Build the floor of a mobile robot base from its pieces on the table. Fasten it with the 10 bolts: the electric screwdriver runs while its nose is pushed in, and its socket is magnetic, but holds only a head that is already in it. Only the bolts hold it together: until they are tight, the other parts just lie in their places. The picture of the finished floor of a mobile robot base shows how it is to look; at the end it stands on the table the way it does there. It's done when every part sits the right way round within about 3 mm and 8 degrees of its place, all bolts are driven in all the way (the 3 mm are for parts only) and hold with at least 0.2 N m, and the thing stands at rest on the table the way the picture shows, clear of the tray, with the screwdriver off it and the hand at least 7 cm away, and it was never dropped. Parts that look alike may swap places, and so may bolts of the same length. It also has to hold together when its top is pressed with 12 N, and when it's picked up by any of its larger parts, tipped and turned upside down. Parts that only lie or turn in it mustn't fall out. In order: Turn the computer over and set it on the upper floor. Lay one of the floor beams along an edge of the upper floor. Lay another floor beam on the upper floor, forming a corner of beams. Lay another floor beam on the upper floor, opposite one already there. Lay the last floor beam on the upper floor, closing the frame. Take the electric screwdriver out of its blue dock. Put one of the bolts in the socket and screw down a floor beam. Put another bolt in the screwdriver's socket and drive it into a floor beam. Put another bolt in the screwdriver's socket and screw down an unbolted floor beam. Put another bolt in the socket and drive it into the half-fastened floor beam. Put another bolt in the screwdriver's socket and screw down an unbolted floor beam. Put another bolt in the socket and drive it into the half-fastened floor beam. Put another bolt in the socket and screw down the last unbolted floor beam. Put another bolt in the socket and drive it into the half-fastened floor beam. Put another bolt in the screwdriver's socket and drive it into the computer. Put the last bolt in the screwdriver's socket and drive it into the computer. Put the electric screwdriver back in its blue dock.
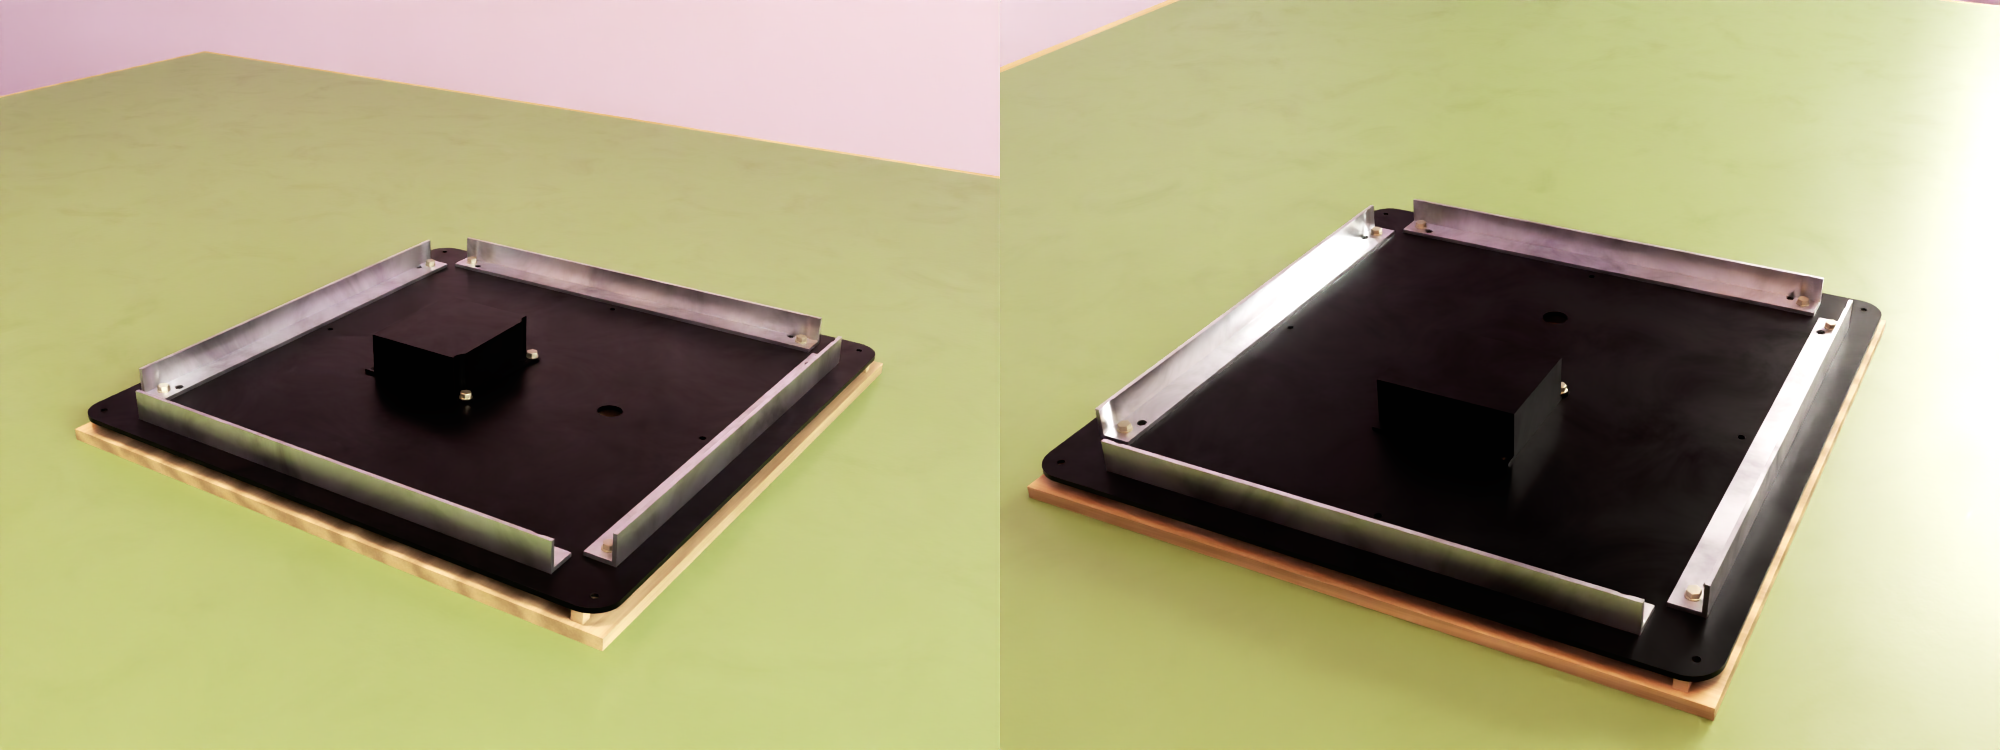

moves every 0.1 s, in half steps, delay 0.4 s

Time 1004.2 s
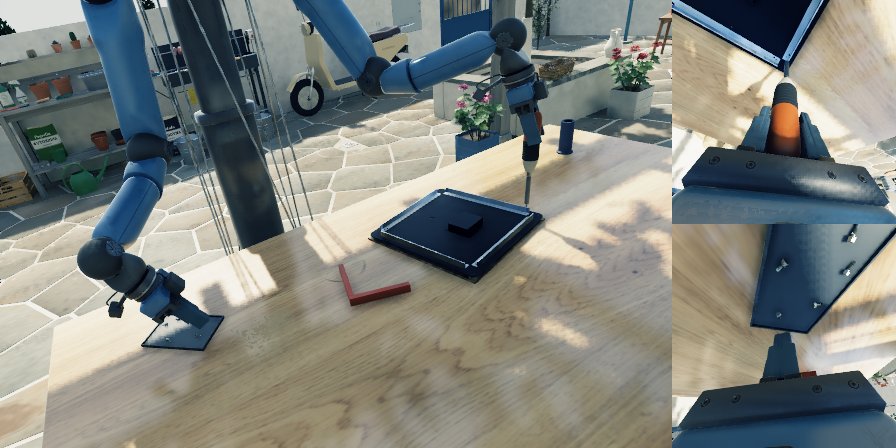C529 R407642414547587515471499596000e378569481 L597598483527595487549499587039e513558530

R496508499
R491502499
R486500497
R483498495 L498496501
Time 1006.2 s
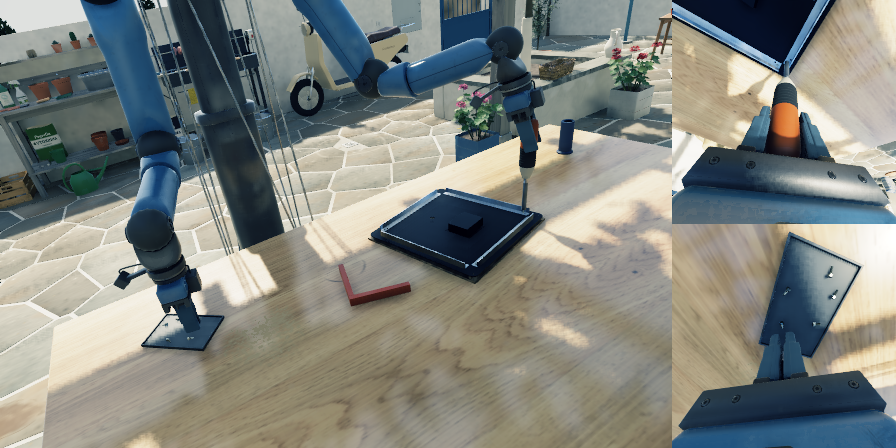C529 R401642412499600501472499596008e381570487 L596601483527595487549499587039e512558530

hold
hold
hold
hold
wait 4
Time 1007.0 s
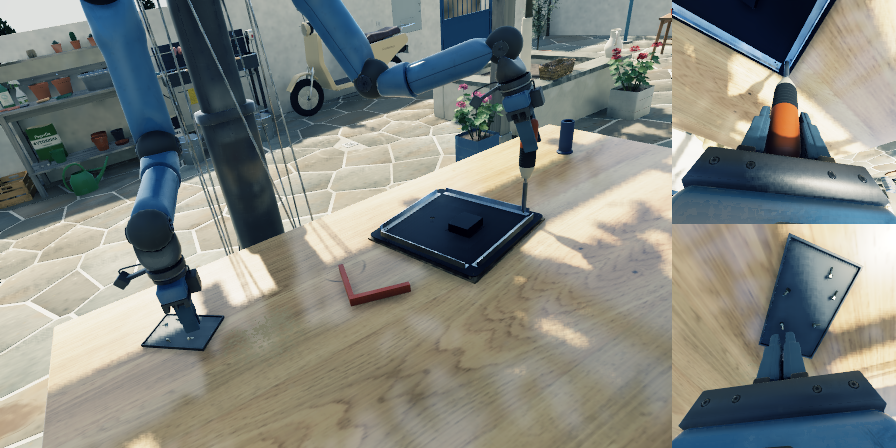C529 R401642412499600501472499596008e381570487 L596601483527595487549499587039e512558530

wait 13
R498500501
R498510501498500501500 L501498502
R498522501 L503498503
R500524500 L503498503
R500522500 L501498502
R500518500 L498500501
R498514501
R498508501
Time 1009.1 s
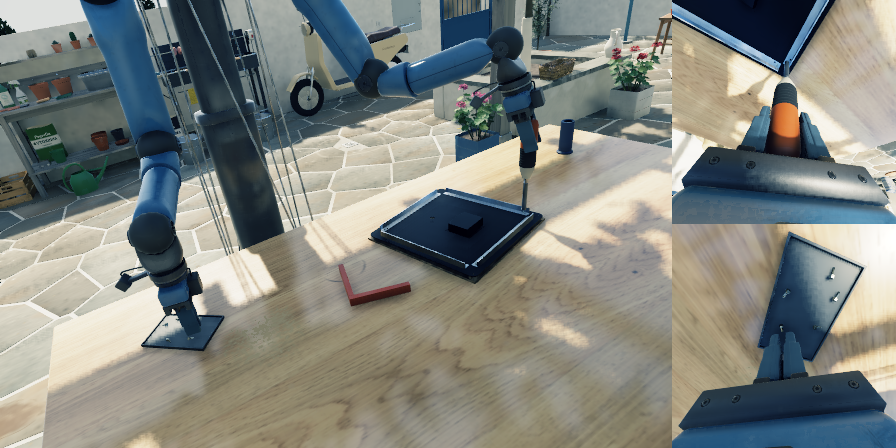C529 R401645412499600500472499596008e381570487 L597601483527595487549499587039e512558530

hold
R498502501500500500497 L500496500
hold
hold
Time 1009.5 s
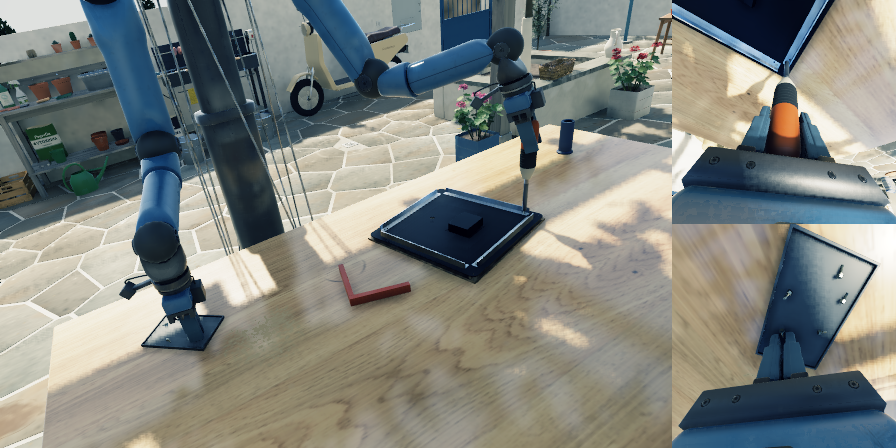C529 R401649412499600500472499596008e381570486 L597602483527595487549499587039e512558530

R498502501500500500507 L500498500
R499502503500500500497
hold
hold
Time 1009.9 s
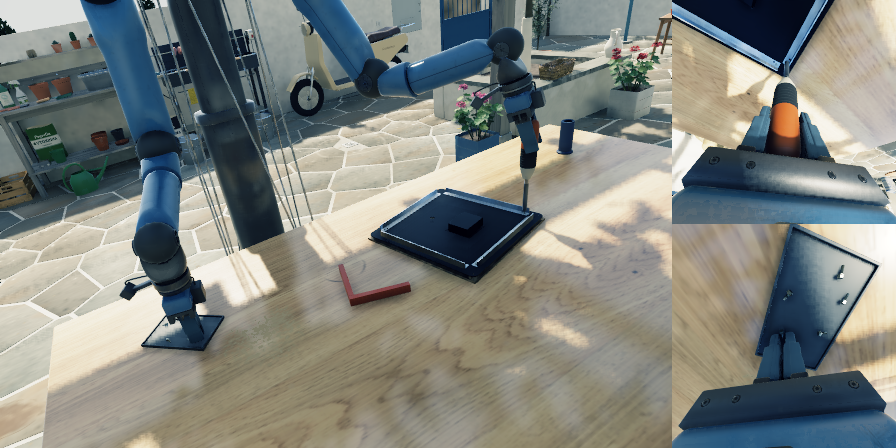C529 R401649412499600500472500596002e381570486 L597602483527595487549499587039e512558530

R500502500500500500507 L496498501
R500502500500500500507
L494496500
hold
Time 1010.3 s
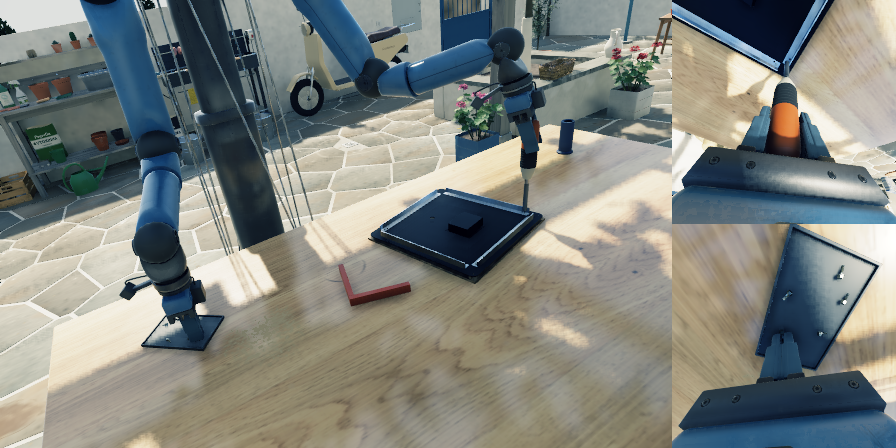C529 R401649412499600500472500596002e381570486 L597602483527595486549499587039e512558530

L499498496
hold
L501498497
L504498499
